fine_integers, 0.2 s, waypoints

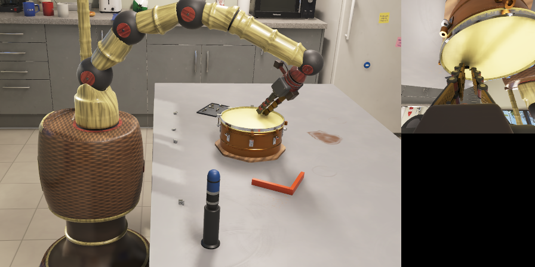R 643 -84 142, -37 54 -76, -82 -57 -1, 15. Base. Camera 264 -1623 694, 9 92 -39, 100 -8 3
64316,-8401,14248,-23639,12394,8765,1539,0,0,0

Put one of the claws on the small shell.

64306,-8393,14335,-23748,12249,8749,2255,3,-75,0
